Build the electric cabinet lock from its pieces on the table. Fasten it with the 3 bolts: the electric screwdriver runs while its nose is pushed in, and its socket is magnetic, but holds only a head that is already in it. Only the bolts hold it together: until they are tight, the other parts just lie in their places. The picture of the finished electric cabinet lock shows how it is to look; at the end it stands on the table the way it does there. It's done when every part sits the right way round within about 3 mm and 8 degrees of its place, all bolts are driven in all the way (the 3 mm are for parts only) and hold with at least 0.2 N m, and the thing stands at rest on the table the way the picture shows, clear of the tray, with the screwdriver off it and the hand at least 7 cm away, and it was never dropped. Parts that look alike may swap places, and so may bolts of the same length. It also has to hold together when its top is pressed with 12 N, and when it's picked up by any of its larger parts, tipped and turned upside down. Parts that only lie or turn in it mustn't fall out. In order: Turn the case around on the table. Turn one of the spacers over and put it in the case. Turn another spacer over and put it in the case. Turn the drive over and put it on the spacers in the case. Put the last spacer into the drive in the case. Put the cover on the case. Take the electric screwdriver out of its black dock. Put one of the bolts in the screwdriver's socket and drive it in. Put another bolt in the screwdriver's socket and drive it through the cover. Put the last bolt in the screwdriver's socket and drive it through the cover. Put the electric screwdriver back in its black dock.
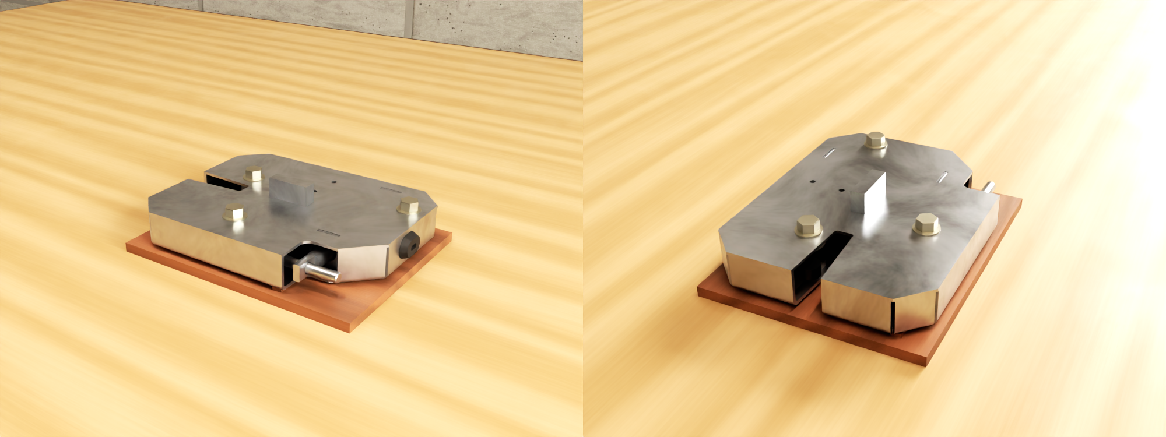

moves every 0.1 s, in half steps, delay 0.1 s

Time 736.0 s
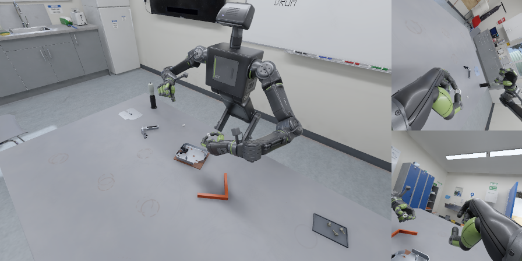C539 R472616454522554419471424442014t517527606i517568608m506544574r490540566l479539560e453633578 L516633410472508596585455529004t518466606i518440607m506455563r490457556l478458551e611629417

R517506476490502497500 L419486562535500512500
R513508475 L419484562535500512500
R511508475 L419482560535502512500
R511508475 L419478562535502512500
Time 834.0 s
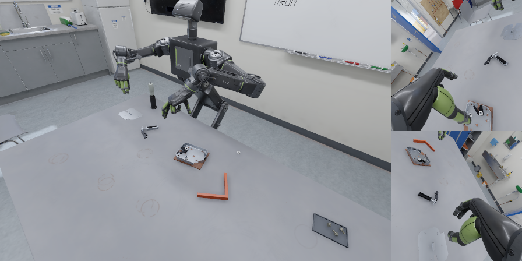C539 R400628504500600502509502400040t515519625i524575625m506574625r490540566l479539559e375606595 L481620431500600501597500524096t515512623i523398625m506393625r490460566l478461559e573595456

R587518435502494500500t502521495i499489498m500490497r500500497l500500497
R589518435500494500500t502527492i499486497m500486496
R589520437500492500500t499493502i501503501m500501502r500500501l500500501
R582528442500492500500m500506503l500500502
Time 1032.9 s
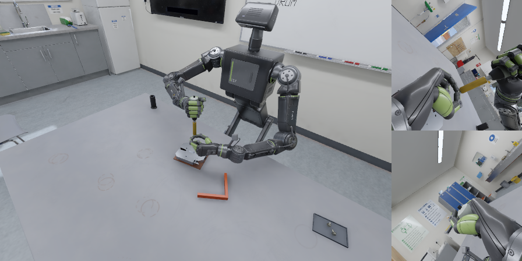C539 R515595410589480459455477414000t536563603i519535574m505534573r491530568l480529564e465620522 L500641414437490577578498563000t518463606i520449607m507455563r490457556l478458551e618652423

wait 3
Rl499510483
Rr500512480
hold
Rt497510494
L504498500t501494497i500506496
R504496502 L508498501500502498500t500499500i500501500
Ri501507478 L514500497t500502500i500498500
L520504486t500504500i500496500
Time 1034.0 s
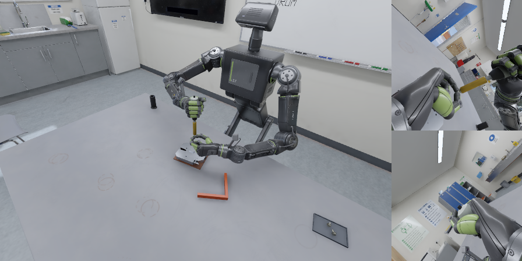C539 R515595410589480459455477414000t535563603i519535574m505534573r491530568l480529564e465620522 L501641414438491578578497562000t518463606i519448608m507455563r490457556l478458551e619652423

L525506474t500510500i500488499m500500502r500501502l500501501
L530504467t500509501i499487500m500501506r500502503l500501503
R495496512500498502500l498509483 L532502465492500495500t500505500i499491500m500502507r500502507l501502506e522484478
R485496533502492502500t498511493 L535498471481502488500t500501500m500501507r500500505l500501504
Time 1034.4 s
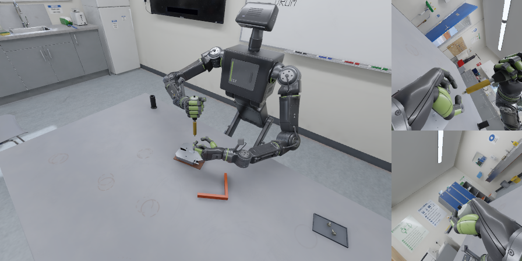C539 R515595410589480460456477413000t535563603i520535574m505534573r491530568l480529564e465620522 L507642408438491578578497562011t518472606i519436607m507456567r490458558l478459552e621651422

R474504554504484502500 L538494478474504483500t500499500i499499500m500500505r500501503
R467518569506480505500 L540494480470504481500m500499504r500500502l500500502
R468542561506476505500 L540494480468504481500r500500502
R480572534506474505500m500507478 L540492480468504481500r500500502
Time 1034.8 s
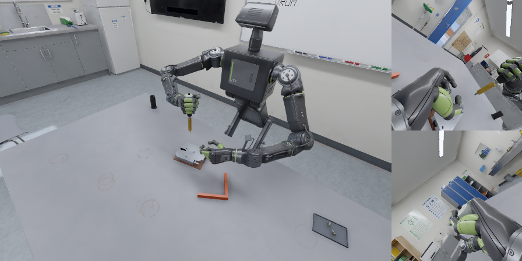C539 R509598422594482469466479408000t535563603i520535574m505534573r491530568l480529564e460611531 L515643402440516579579499561011t518472606i517434607m507456573r490459563l478460557e630643413

R493590509506476505500 L541494476468502479500r500500502l500500502
R504592498506476505500t499510493l499510483 L539494476468502479500
R506580499506478503500 L538492478468504481500r500501501l500501502
R502558500504486502500 L540490480468504481500r500501501
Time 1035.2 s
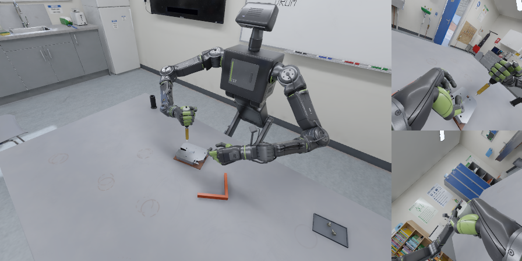C539 R508617425598485486484482403000t536564603i520535574m506534573r491530568l480529564e460611528 L524643397446543573581501559011t518471606i517434607m507456574r490459565l478460559e638633406

R500538502502492502500t498510494 L542490482468504479500
R502526504 L540490484468504479500
R502516504 L538490482468504481500
L540490480468504481500
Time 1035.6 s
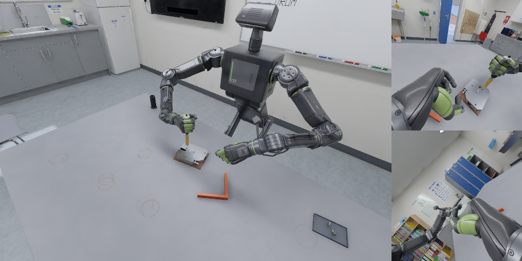C539 R508626425599485491489483402000t536564603i520535574m506534573r491530568l480529564e462614523 L533642392457567561582502557011t518471606i517434607m507456574r490460566l478461560e645623402

L540490480468504479500e519458488
L538492482468504479500
L538494482468504481500
L540498484468504481500
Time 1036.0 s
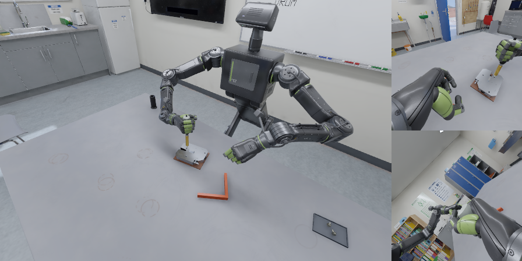C539 R508626425599486491489483402000t536563603i520535574m506534573r491530568l480529564e462614523 L542641387471585543584502554011t518471606i517434607m507456574r490460566l478461560e649614399

L542498486468504479500
L542498484468502479500
L540498482468502481500
L540498482468504481500
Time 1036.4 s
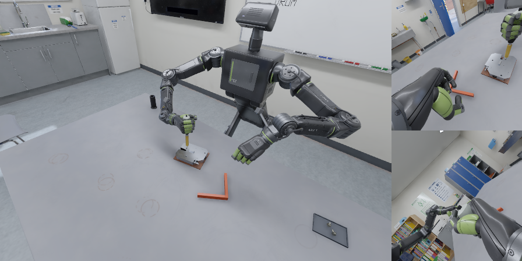C539 R508626425599486491489483402000t536563603i520535574m506534573r491530568l480529564e462614523 L552642382486597521585501552011t518471606i517434607m507456574r490460566l478461560e653608399

L536502484472504481500
L525506489478502484500
L515504495485502488500
L506500499492502495500
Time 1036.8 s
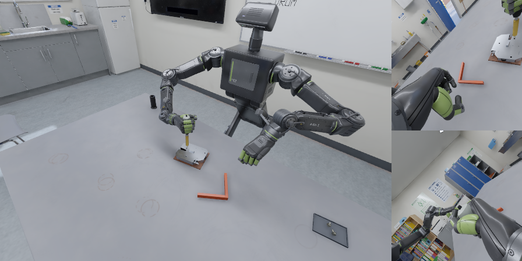C539 R508626425599486491489483402000t536563603i520535574m506534573r491530568l480529564e462614523 L559643378499600503587499550011t518471606i517434607m507456574r490460566l478461560e656605399

Rl498509483
hold
Rm499507478
hold
hold
hold
hold
Rl499510483
hold
hold
Rt497510494
hold
Rm500507478r501513481
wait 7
Rl498509483
Rt498510494
hold
hold
Rr500512481
hold
Rl499510483
hold
hold
Rt499511493
R498500504
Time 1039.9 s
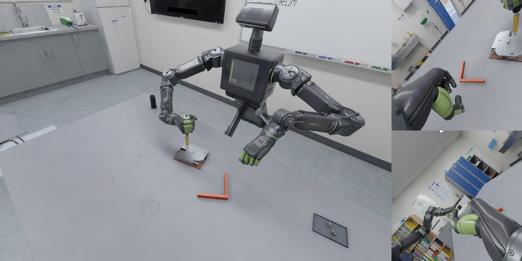C539 R508626425599486491489483402000t536563603i520535574m506534573r491530568l480529564e462614523 L560643378500600501587499549011t518471606i517434607m507456574r490460566l478461560e656605399

R496502504
R496504504m499507478
R498504504
R500504504
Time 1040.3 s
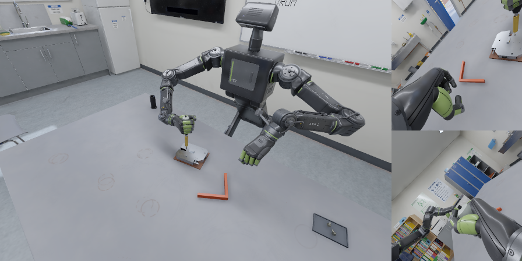C539 R507628426599486491489483402000t536564603i520535574m505534573r491530568l480529564e462615523 L560643378500600501587499549011t518471606i517434607m507456574r490460566l478461560e656605399

R502502502
R502502502
R500504502t498510493l498509483
hold
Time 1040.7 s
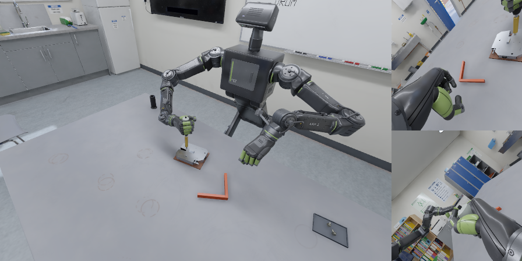C539 R507629426599486491489483402000t536563603i520535574m505534573r491530568l480529564e462615523 L560643378500600501587499549011t518471606i517434607m507456574r490460566l478461560e656605399

hold
hold
Rt497510494
hold
Rm500507478
Rl499510483
hold
Rt498510494
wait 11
Rl498510484
hold
hold
hold
Rm499507478
R502504502
R502510502
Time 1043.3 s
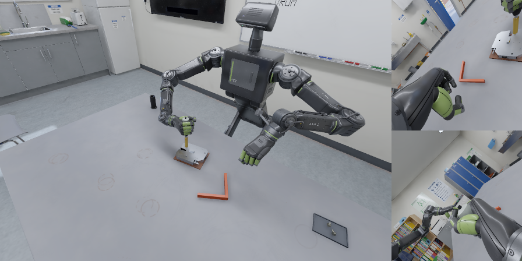C539 R507629426599485491489483402000t536564603i520535574m505534573r491530568l480529564e463615523 L560643378500600501587499549011t518471606i517434607m507456574r490460566l478461560e656605399

R502514502
R500514502
R500514502
hold
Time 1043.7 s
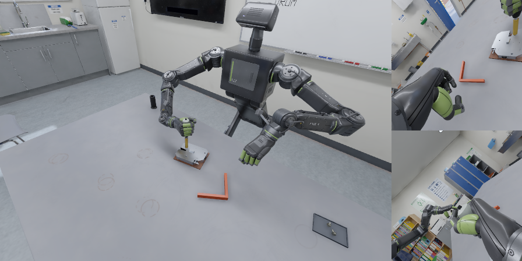C539 R507632426599486491489483402000t536564603i520535574m505534573r491530568l480529564e463617522 L560643378500600501587499549011t518471606i517434607m507456574r490460566l478461560e656605399

hold
hold
R498508504498500500500
Rm500507478l498510483
